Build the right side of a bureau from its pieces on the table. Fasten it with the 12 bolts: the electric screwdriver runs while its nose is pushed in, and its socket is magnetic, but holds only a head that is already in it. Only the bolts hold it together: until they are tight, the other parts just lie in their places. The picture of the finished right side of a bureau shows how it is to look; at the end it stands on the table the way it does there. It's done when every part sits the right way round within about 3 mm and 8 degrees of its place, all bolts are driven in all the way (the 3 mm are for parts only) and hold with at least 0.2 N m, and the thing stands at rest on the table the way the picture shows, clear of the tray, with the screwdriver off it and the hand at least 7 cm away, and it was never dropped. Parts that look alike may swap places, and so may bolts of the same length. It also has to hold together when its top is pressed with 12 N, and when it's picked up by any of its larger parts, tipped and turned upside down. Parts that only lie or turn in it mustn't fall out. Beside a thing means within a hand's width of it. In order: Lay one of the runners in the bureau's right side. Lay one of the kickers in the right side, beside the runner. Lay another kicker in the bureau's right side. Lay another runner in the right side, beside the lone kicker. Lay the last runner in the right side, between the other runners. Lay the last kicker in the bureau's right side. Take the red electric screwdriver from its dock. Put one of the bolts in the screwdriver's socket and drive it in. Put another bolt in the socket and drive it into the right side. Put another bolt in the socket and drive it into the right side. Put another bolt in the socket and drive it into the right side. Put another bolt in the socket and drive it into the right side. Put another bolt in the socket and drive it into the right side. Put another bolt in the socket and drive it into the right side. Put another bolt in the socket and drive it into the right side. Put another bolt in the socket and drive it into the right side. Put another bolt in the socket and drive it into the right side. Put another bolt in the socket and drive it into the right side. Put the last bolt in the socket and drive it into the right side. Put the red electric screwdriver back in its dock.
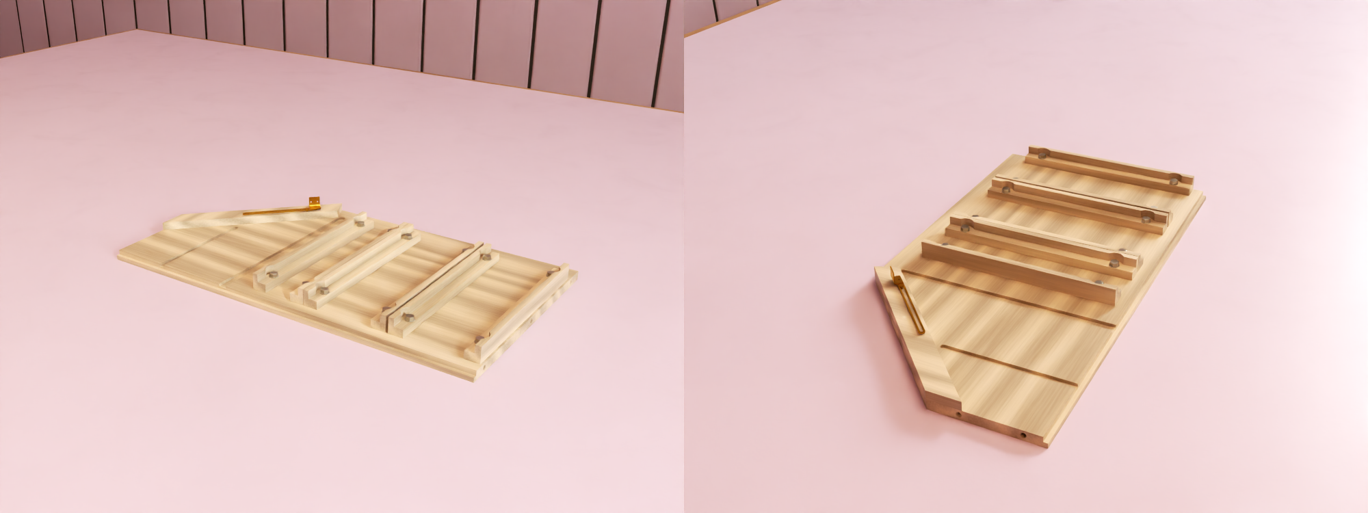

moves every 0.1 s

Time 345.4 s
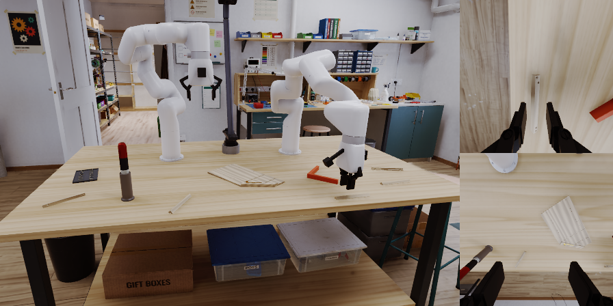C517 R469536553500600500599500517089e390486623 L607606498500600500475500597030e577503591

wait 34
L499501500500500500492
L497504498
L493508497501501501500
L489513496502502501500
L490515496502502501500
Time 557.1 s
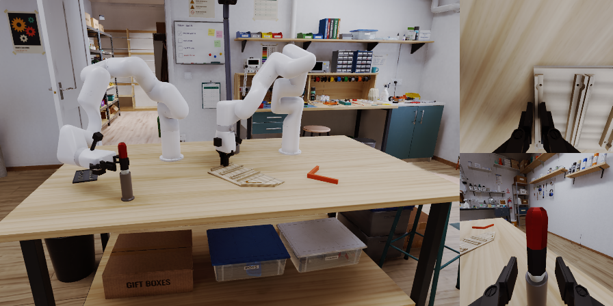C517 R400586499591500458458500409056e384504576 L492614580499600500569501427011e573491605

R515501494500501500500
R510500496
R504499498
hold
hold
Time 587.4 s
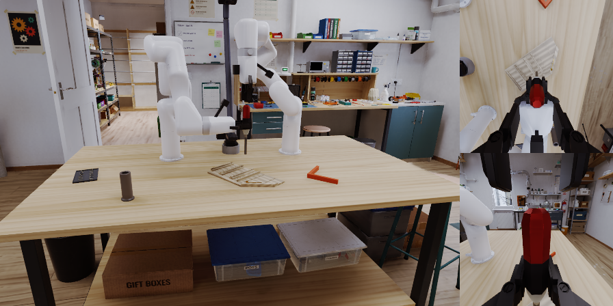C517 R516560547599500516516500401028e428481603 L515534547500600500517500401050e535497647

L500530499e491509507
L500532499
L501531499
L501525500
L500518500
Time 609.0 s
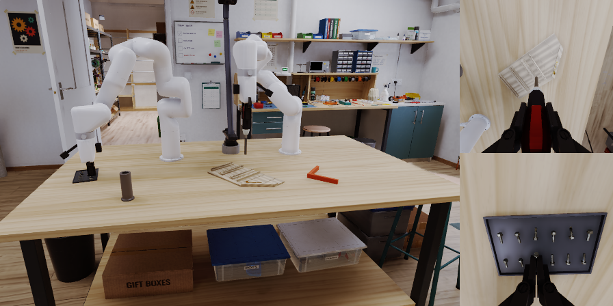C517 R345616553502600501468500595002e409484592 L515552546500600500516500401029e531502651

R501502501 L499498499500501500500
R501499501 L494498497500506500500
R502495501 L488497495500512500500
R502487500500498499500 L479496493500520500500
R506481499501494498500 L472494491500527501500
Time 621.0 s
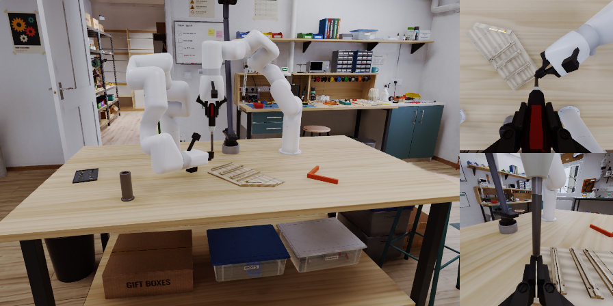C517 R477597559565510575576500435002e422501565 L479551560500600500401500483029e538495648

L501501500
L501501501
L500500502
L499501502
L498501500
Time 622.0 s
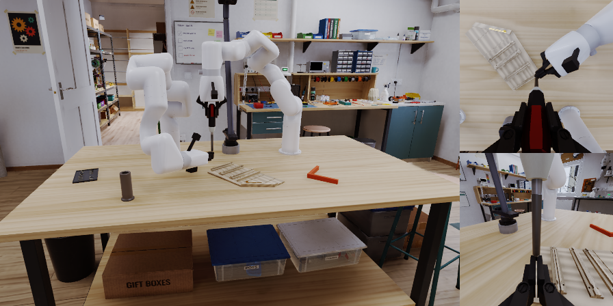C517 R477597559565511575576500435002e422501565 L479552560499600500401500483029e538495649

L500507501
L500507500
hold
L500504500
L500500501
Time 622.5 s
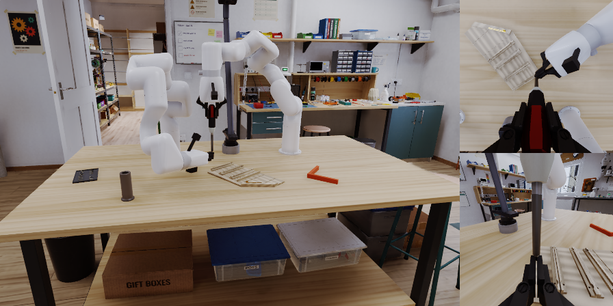C517 R477597559565511575576500435002e422501565 L479552560500600500401500483029e538495649

L500498501
hold
hold
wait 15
L500501500
L500499500
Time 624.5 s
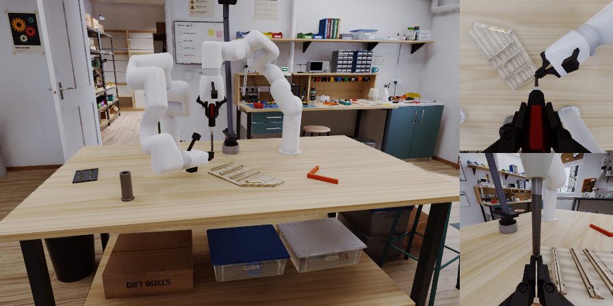C517 R477597559565511575576500435002e422501565 L479552560500600500401500483029e538495649

L499497501
L499496502
R499500500499500501500 L498494502
R499500500497500502500 L498494501
R499499500495500504500 L499494500
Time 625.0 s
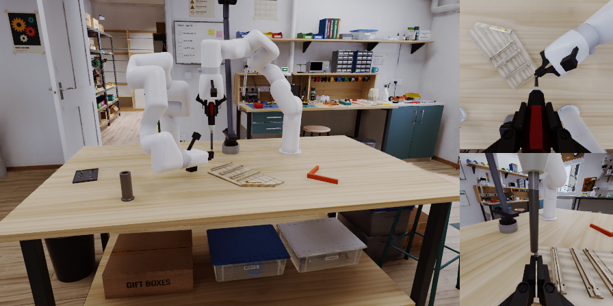C517 R477597559565512575576500435002e422499566 L478550561500600500401500483029e538495649

R499499499495500505500
R499499499496500504500
R499501500497500503500
R500500500
hold
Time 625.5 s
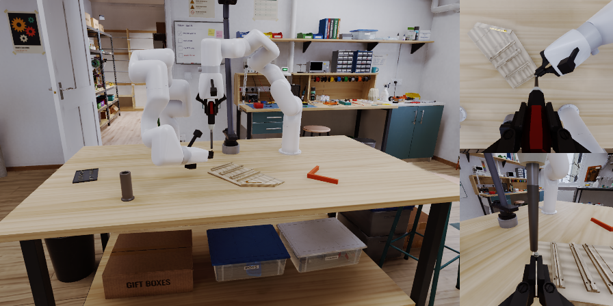C517 R476596558564521574576501435002e423496570 L478549561500600500401500483029e538495648

R500500500
R500500500499500500500
hold
hold
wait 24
L500500500
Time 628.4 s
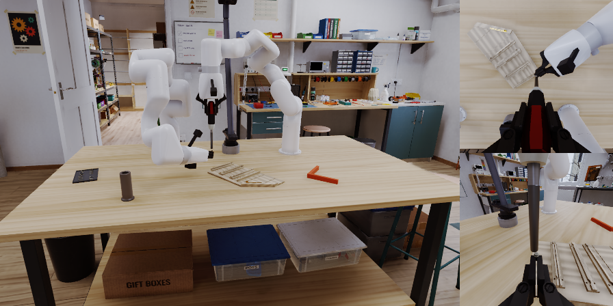C517 R476596558564522574576500435002e423495571 L478549561500600500401500483029e538495649

L501502500
L502504499
L502504499
L501503499
L500502500
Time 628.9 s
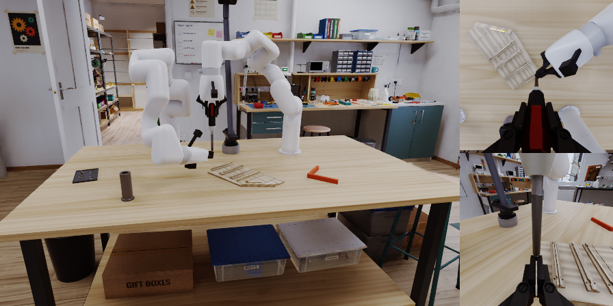C517 R476596558564522574576500435002e423495571 L479551561500600500401500483029e538495649

L500501500
L501501499
hold
L502500501
L501500502
L499501502
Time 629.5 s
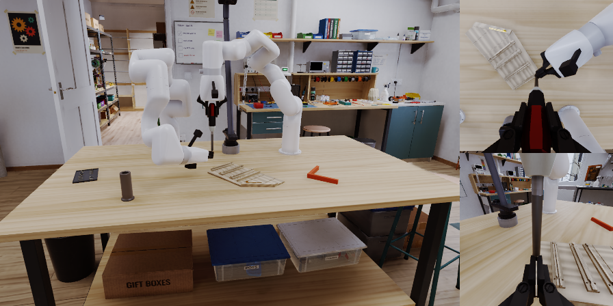C517 R476597559563522574576500435002e423495571 L479551561499600500401499483029e539494649

R499499499
L498501500
hold
L501502500
L501504501
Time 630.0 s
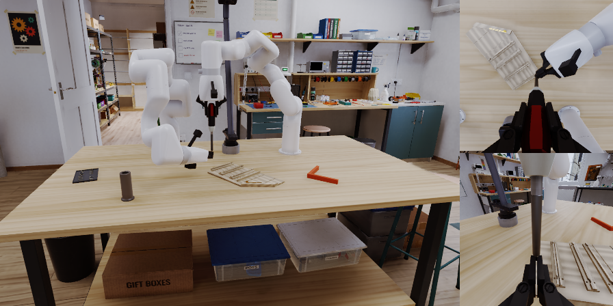C517 R476597558563522574576500435002e423495571 L478551561500600500401500483029e538495649

L501506500
L500507500
L500508501
hold
L500505501
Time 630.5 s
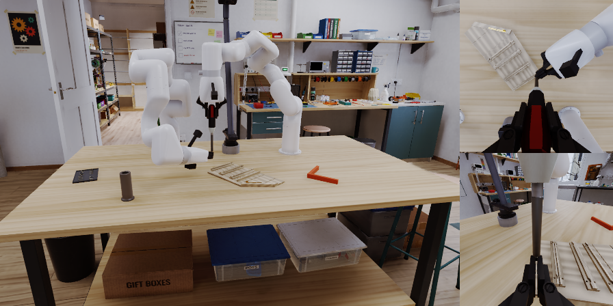C517 R476597558563523574576500435002e423495571 L478553561500600499401500483029e538495650

L500501500
L501497500
L500497501
hold
hold
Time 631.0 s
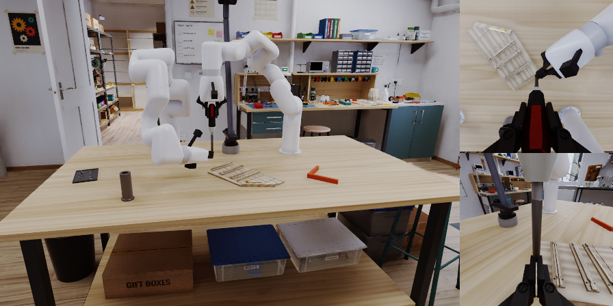C517 R476596558563522574576500435002e423495571 L479552561500600500401500483029e538495649

hold
hold
hold
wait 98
R500500500500500500505
R500500500500500500503
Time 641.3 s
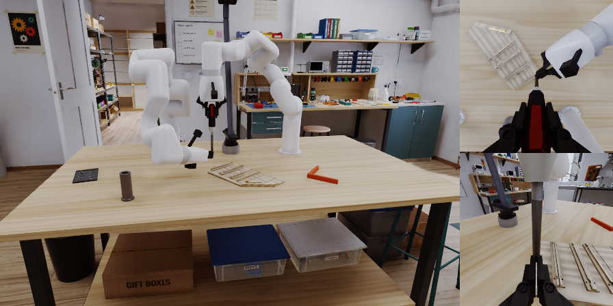C517 R476596558563522574576500435004e423495571 L479552561500600500401500483029e538495649

hold
hold
hold
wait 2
R498500497
R494500493
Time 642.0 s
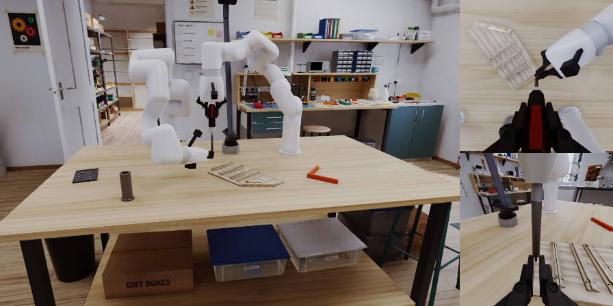C517 R476596558563522574576500435008e423495570 L479552561500600500401500483029e538495649

R486500488501501503500 L503500503
R478501486503502508500 L506502507
R470503489506504515500 L513506514
R463504495509507523500 L520510523e516492526
R459504499511509528500 L527512529
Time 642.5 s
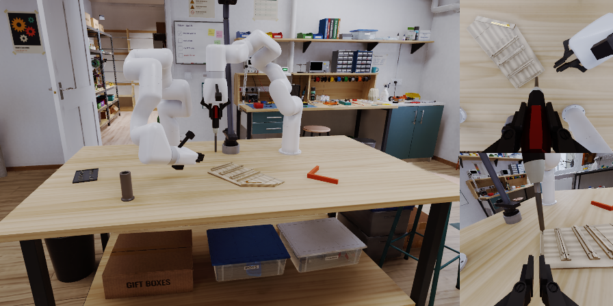C517 R463597553563529572570521431008e420495571 L484555567499600500401499483029e542492656

R458504500511511530500 L529513534
R459505502511512530500 L530513533
R456505501510514531500 L528515533e516505537
R457505502510515529500 L521515526
R456505501510516529500 L515516520
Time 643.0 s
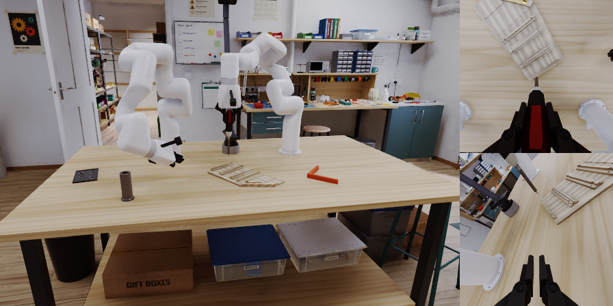C517 R441600553558548565528563428008e418489580 L498563583499600500401499483029e553493675

R455504501510518529500 L509514511
R456503501509518528500 L504510504
R455503502508519528500 L501505501
R455504502508521527500 L500502501
R456504501507522526500
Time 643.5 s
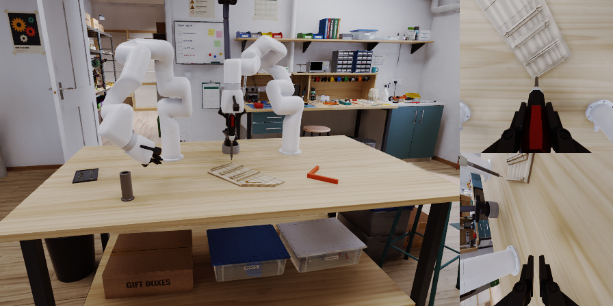C517 R417602554551566555467574442008e416485588 L501568586500600500401500483029e554494678

R456504500507523525500
R456504499506524524500
R457504501506525523500
R456504502505526523500
R456504501504526522500
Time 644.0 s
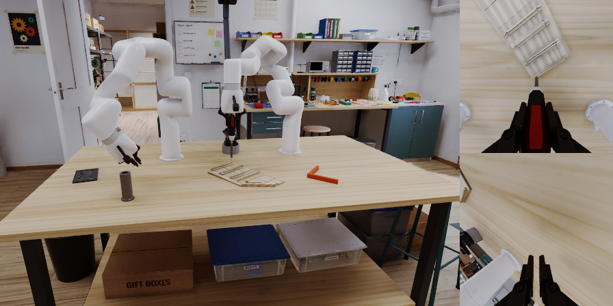C517 R393604555541580543419554477008e414483593 L500568586500600500401500483029e554494678

R455504501503527521500
R456504501503528520500
R456504502502529519500
R457503501501529518500
R456504501500531517500
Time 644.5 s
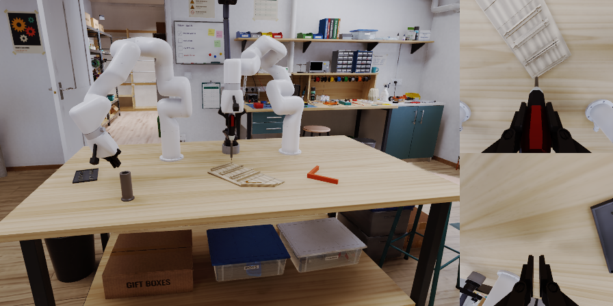C517 R370606556530591529406522527008e411483595 L500568586500600500401500483029e554494678

R456504501500531516500e498502495
R456505501499531514500
R454505498498532514500
R455505500497532513500
R460505500496530511500
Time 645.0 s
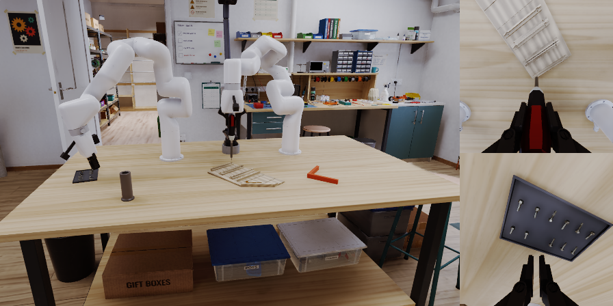C517 R346609556518597513434502575008e409485591 L500568586500600500401500483029e554494678

R467504501496525509500
R478503501498517506500
R488501500498510503500
R495500500
hold
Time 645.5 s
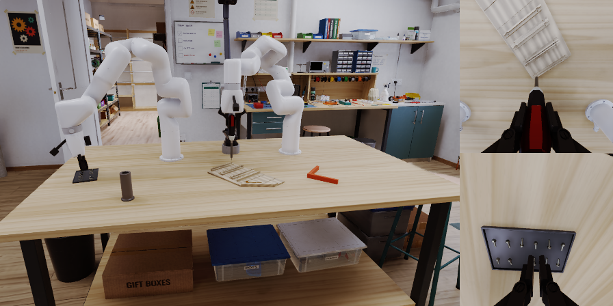C517 R335610557511599505459500591008e406486588 L500568586500600500401500483029e554494678

hold
hold
hold
hold
hold
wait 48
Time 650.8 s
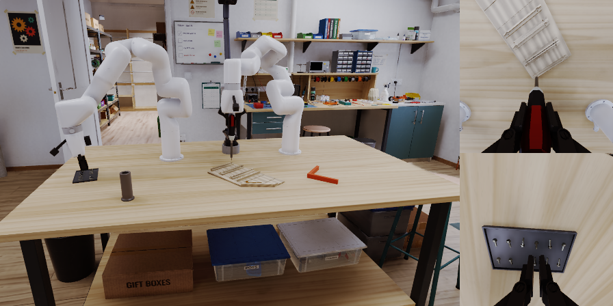C517 R336610556511599505458501591008e406486588 L500568586500600500401500483029e554494678

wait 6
R499503499 L500501499
R499506499 L501503499
R500510500 L502506499
R499512500501500501500 L501506499
R499510500 L501506499
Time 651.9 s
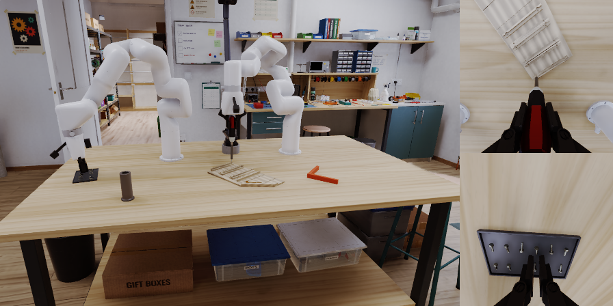C517 R335613556511599505458500591008e405488585 L501570586500600500401500483029e553494677

R499505499500499500503 L501504500
R499502500499500500503 L500503500
R501502499500500500503 L499502500
R500502500500500500496
L499501499
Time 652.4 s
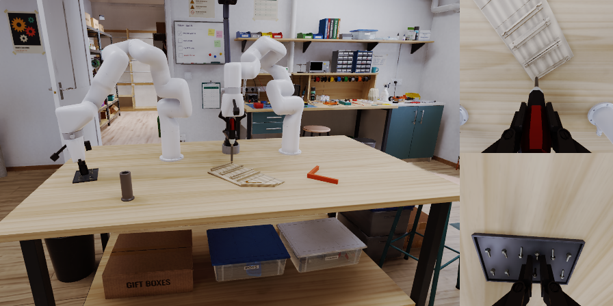C517 R335615556511599505457500590010e405489584 L501572585500600500401500483029e553494677

L500500499
L501499500
R498500499 L501499501
R497500499500500501500 L500500502
R498501499498500505500 L499500501
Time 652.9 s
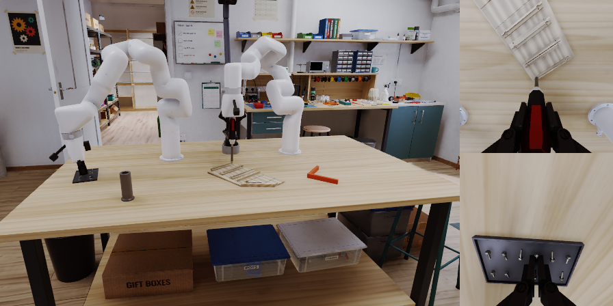C517 R334615556510599505457500590005e404489583 L501573586500600500401500483029e553494677

R500502500496500508500 L498500500
R501502500497500507500 L499500499
R500501500498500503495
L501499499
L502499500
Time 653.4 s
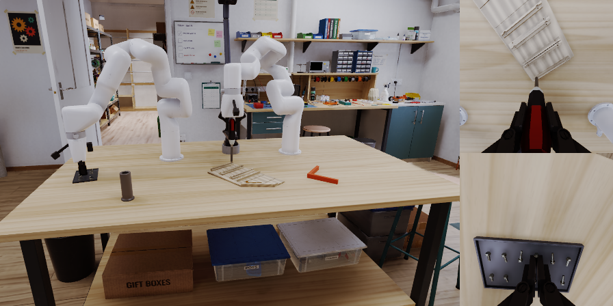C517 R334616556502600501457500590003e406488586 L501573585500600500401500483029e553493677

L501499501
L499500502
hold
L500501500
hold
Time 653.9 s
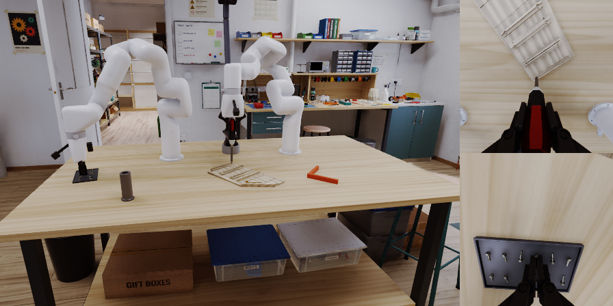C517 R334616556502600501457500590002e406488586 L501573586500600500401500483029e553494677

hold
hold
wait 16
R500497500 L500501500
R501493500 L500503500
R502487501501499500500 L500504500
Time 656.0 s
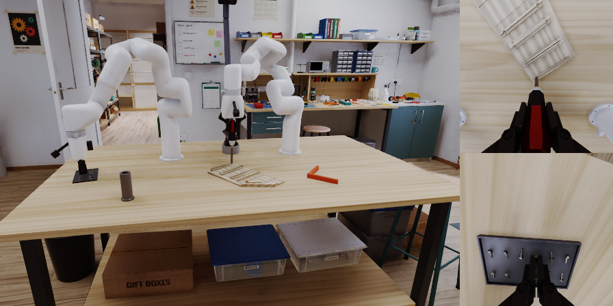C517 R334614556502600501457500590002e407487587 L501574586500600500401500483029e553494677

R507483501501496499500 L500504500
R516480502501489499500 L500504500
R528484502503482497500 L500506500
R540491504504474495500 L500506501
R547496504504469493500 L500505501
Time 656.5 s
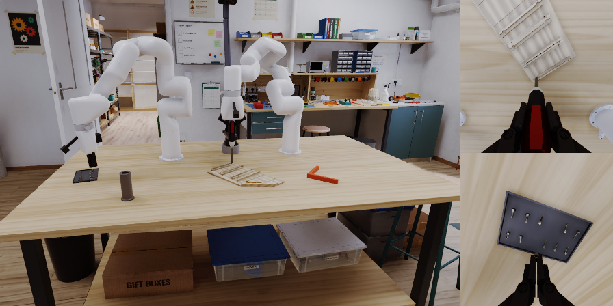C517 R348607557506600506432500573002e411481601 L501575586500600501401500483029e553493676

R549499505503468493500 L500505501
R551500504503466492500
R549499504502467491500 L501505501
R552498503502467490500
R550498503501468490500
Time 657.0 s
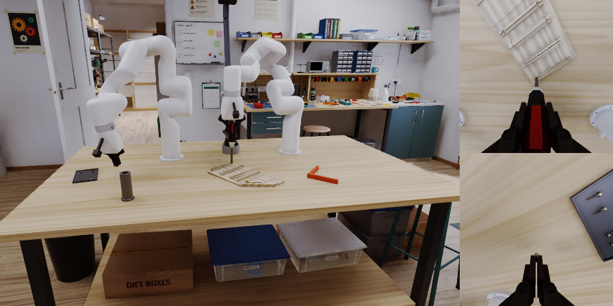C517 R375606559514598516403511521002e413479616 L501576586500600500401500483029e553493676

R552499503500467489500
R551499503500468488500
R552499504500468487500
R552500505499468487500
R552500505498469486500e494501506 L500505501
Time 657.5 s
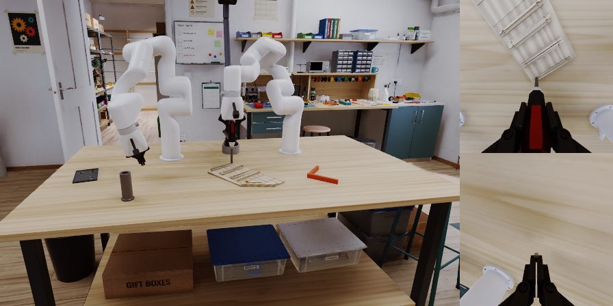C517 R402606561522594526413531463002e412479623 L501576586500600500401500483029e553493676

R552500504497470486500
R551499503497470485500
R551499503497470484500
R550499503496471484500
R550499503495471483500
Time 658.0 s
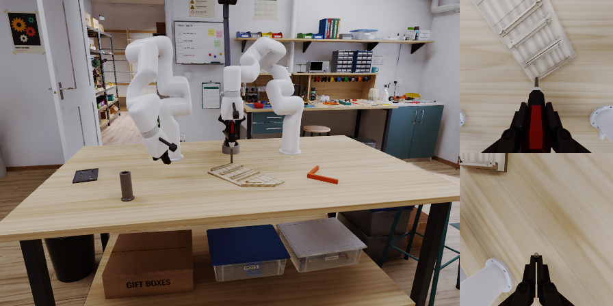C517 R429605563530589535457545422002e410480621 L501576586500600500401500483029e553493676

R550498503495471482500 L501505501
R550498502495472482500
R551499502494472481500
R550498502493473480500
R551498503493473480500
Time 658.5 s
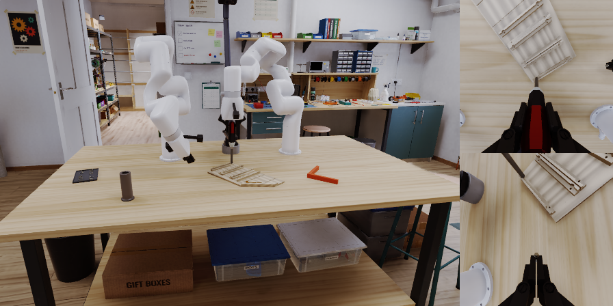C517 R456604565537582544518540410002e416479612 L501576586500600500401500483029e553493676

R551498502493474479500
R551500504492475479500
R552500504491475478500
R549500503491477479500 L500505501
R542504501493480481500
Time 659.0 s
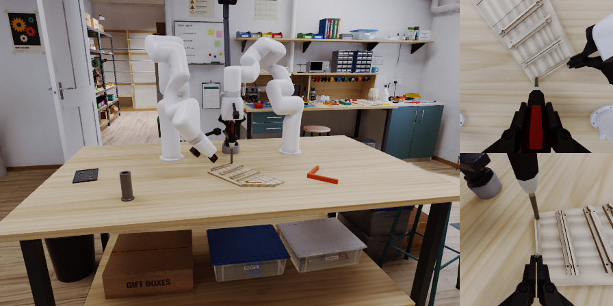C517 R482604567544573552567511427002e429480604 L501576586500600500401500483029e553493676

R534510501494485485500
R519515500496492491500
R509517499498497496500
R502516498
R501513498
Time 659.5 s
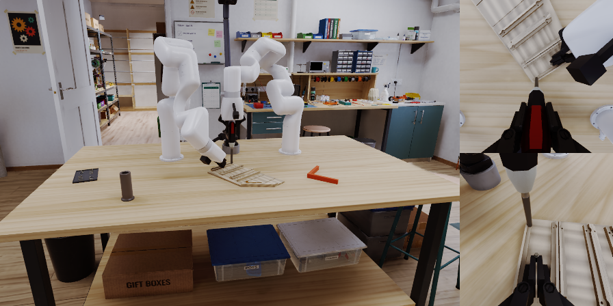C517 R490611568546570554576501435002e440484597 L501576586500600500401500483029e553493676

R500509498499500500500
R500506499
hold
R500502500
hold
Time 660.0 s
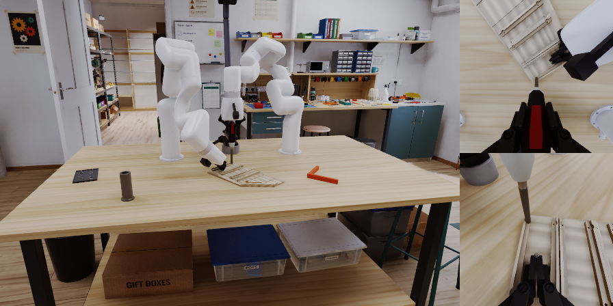C517 R490614567546571554576500435002e442485595 L501576586500600500401500483029e553493676

hold
hold
hold
hold
hold
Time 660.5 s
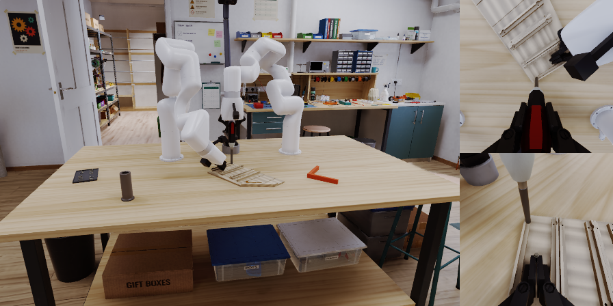C517 R490614567546571554576500435002e442485595 L501576586500600500401500483029e553493676

L501502500
L501501500
L501499500
L500498501
hold
